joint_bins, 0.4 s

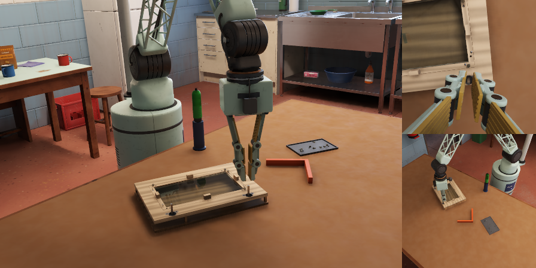R joints 82 35 107 -2 35 21, 132 -739 98, -1 -4 -100, 98 -20 0, 11. Torso joints 5. Base. Camera -254 -1656 574, 26 90 -35, 95 -30 -5

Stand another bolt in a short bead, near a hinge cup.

125 128 125 128 138 129 16 128 128 128 128
